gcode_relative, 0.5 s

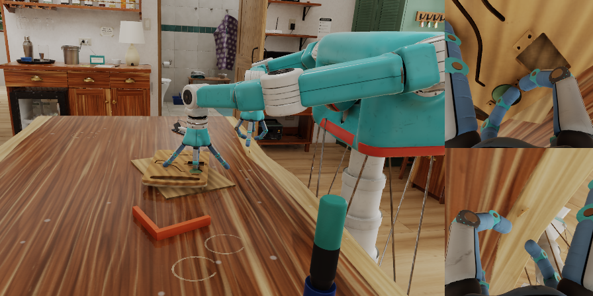R 310 -262 813, 0 0 -100, -96 30 0, 26, tips 0 -20 111, 96 0 109, 0 20 111, -90 0 114. L 520 -24 792, 0 -1 -100, -10 -99 1, 5, tips 0 10 111, 90 0 114, 0 -8 111, -92 0 112. Base. Camera 577 951 1166, -13 -94 -30, -99 12 5

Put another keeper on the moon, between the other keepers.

T1 G91 G1 X0.0 Y0.0 Z0.0 A0.0 B0.0 C0.0 S26.3
T2 G91 G1 X0.6 Y-2.0 Z0.2 A0.0 B0.0 C0.0 S6.2
T2 M100 (thumb) 0.0 3.2 0.9
T2 M100 (index) -1.8 0.0 1.5
T2 M100 (middle) 0.0 -3.5 1.3
